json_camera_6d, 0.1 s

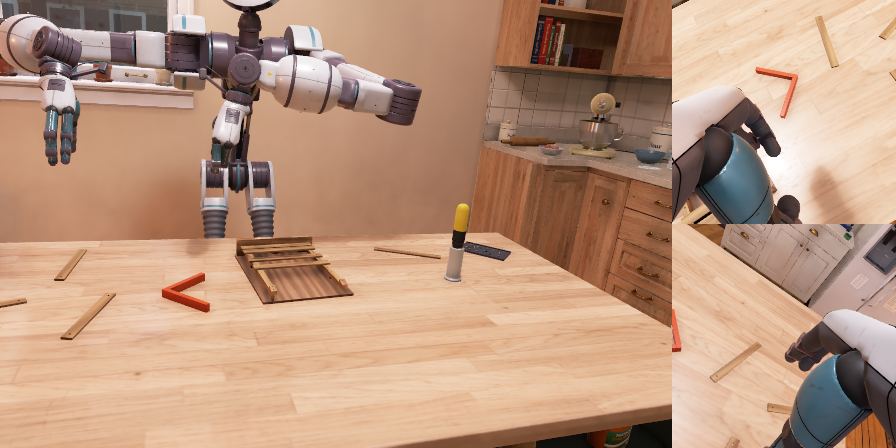R -616 -166 1207, -7 96 29, 30 29 -91, 119, tips 21 -13 152, 30 130 154, 6 130 154. L -323 -161 1405, -37 72 59, -14 -67 73, 31, tips 24 -23 135, 23 -95 141, 8 -54 93. Base. Camera 539, 8 -95 -29
{"right": {"position": [-0.616, -0.166, 1.207], "rotation": [0.952, -0.021, 0.304, 0.296, 0.293, -0.909], "gripper": 0.119, "thumb": [0.021, -0.013, 0.152], "index": [0.030, 0.130, 0.154], "middle": [0.006, 0.130, 0.154]}, "left": {"position": [-0.323, -0.161, 1.405], "rotation": [-0.919, -0.187, -0.346, -0.139, -0.670, 0.729], "gripper": 0.031, "thumb": [0.024, -0.023, 0.135], "index": [0.023, -0.095, 0.141], "middle": [0.008, -0.054, 0.093]}, "base": [0.000, 0.000, 0.000]}

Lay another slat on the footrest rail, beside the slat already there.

{"right": {"position": [-0.615, -0.167, 1.207], "rotation": [0.952, -0.019, 0.304, 0.296, 0.294, -0.909], "gripper": 0.119, "thumb": [0.021, -0.013, 0.152], "index": [0.030, 0.130, 0.154], "middle": [0.006, 0.130, 0.155]}, "left": {"position": [-0.271, -0.148, 1.423], "rotation": [-0.890, -0.294, -0.348, -0.040, -0.710, 0.703], "gripper": 0.023, "thumb": [0.024, -0.029, 0.133], "index": [0.025, -0.089, 0.135], "middle": [0.008, -0.054, 0.093]}, "base": [0.000, 0.000, 0.000]}
